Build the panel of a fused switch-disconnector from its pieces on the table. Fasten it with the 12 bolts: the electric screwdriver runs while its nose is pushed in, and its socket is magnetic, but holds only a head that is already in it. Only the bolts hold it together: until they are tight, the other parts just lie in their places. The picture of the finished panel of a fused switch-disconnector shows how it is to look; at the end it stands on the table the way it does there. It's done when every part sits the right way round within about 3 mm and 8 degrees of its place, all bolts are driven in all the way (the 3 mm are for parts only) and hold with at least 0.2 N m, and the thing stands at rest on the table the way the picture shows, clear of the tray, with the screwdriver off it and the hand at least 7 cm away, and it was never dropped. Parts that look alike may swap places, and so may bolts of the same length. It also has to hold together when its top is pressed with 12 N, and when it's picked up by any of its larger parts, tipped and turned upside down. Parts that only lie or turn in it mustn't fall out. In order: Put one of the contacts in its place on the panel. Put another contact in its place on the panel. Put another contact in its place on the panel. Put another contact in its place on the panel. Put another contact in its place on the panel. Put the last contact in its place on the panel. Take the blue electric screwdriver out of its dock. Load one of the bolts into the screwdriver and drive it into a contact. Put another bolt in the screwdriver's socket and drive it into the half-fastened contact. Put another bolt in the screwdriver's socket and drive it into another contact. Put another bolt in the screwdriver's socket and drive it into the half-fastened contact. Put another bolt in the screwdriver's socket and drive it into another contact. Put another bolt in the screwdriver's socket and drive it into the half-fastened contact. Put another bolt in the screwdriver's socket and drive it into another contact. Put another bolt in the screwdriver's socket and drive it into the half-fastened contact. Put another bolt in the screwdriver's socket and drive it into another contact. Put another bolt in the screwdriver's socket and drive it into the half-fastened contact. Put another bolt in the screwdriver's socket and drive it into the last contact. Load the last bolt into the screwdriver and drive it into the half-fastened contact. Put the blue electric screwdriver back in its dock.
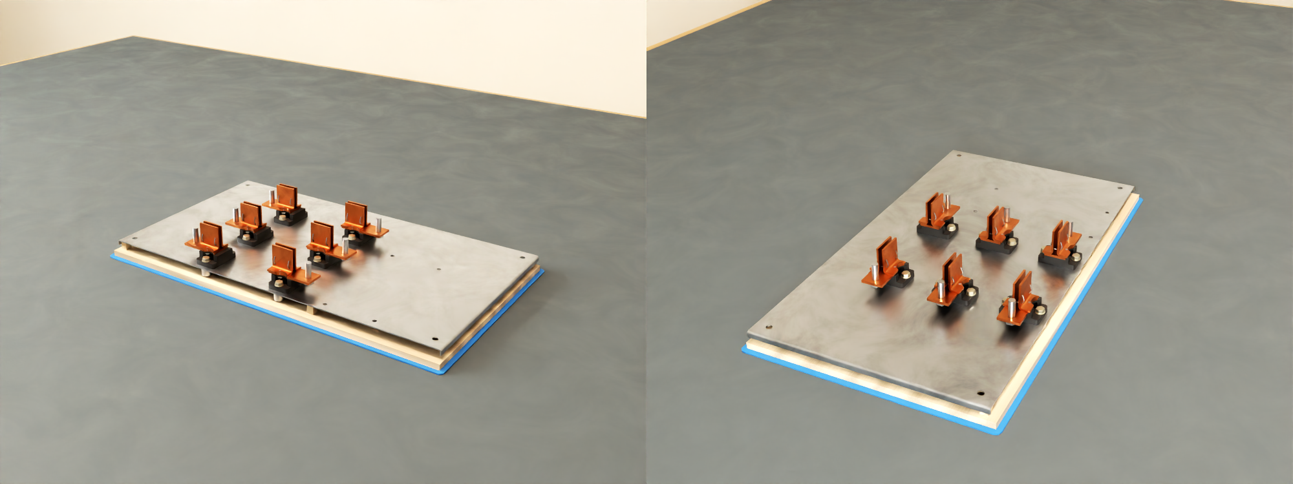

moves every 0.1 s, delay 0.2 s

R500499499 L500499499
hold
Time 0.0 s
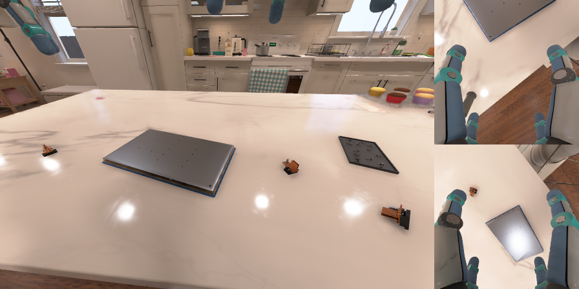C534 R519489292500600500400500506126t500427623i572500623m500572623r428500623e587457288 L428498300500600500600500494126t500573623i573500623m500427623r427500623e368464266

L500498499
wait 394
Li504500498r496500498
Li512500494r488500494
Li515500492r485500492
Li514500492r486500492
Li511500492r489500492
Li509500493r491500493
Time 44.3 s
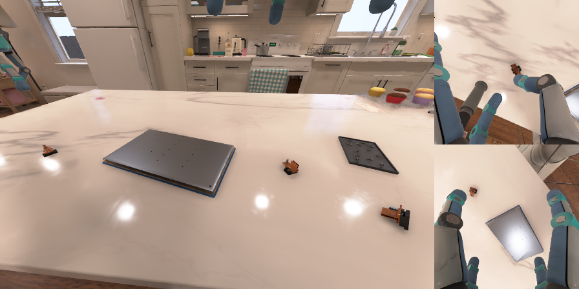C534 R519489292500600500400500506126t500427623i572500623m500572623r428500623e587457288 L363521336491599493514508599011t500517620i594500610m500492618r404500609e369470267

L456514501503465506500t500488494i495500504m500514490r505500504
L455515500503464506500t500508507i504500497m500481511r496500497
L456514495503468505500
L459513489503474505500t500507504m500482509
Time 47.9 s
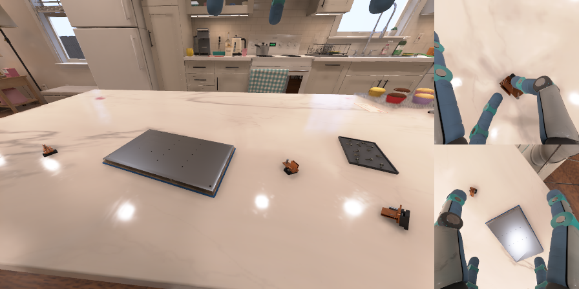C534 R519489292500600500400500506126t500427623i572500623m500572623r428500623e587457288 L310555300487599489439501579022t500518623i596500609m500482623r404500609e360482251

hold
hold
Lt500497500m500504500
Lt500496500m500505500
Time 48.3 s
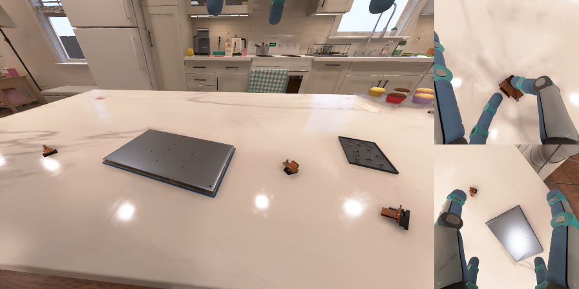C534 R519489292500600500400500506126t500427623i572500623m500572623r428500623e587457288 L310555300487599489439501579021t500518623i596500609m500482623r404500609e361482251

Lt500496500m500506500
Lt500496500m500506500
Lt500496500m500506499
Lt500496500m500506499
Lt500495500m500506500
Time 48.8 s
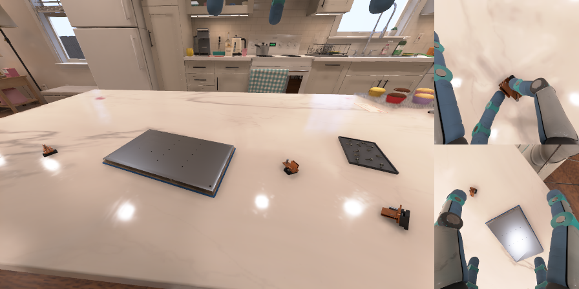C534 R519489292500600500400500506126t500427623i572500623m500572623r428500623e587457288 L310555300487599489439501579009t500512623i596500609m500490623r404500609e361482251

Lt500495500m500505500
Lt500499499m500502498
Lt500496497i499500501m500508494r501500501
L500499499t500495496i496500504m500510493r504500504
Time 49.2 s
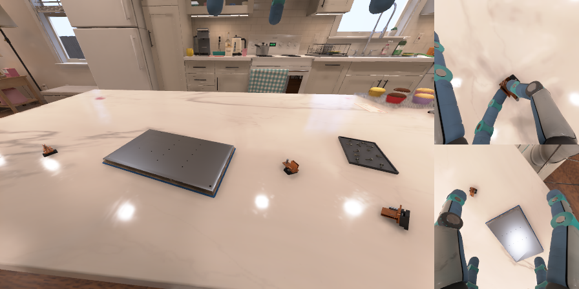C534 R519489292500600500400500506126t500427623i572500623m500572623r428500623e587457288 L310555300487599489439501579003t500509624i596500609m500492625r404500609e361482251

Lt500494497i494500505m500509495r506500505
Li494500505m500508496r506500505
Li495500504r505500504
Li496500503r504500503
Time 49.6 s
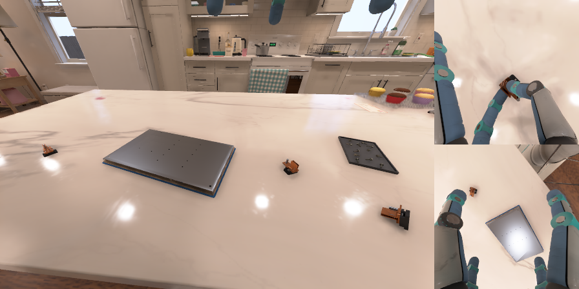C534 R519489292500600500400500506126t500427623i572500623m500572623r428500623e587457288 L310555300487599489439501579002t500509623i592500612m500493622r408500612e361482251

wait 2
Li499500501
Li498500501r501500501
Li499500501
hold
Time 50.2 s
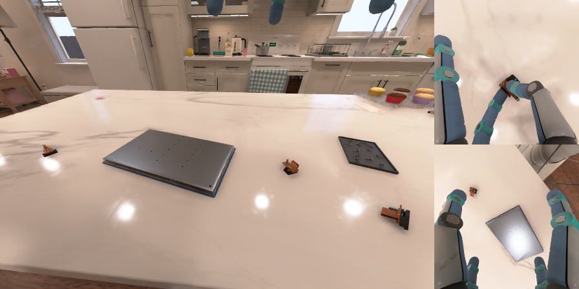C534 R519489292500600500400500506126t500427623i572500623m500572623r428500623e587457288 L310555300487599489439501579002t500509623i586500617m500493623r414500617e361482251

Li499500501
Li500500499
hold
Lr499500499
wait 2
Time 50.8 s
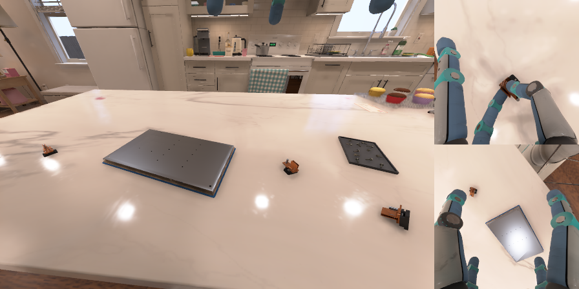C534 R519489292500600500400500506126t500427623i572500623m500572623r428500623e587457288 L310555300487599489439501579002t500509623i583500619m500493623r414500617e361482251

L500494499
L500488500
L501480501r497500498
L504475503500499500500
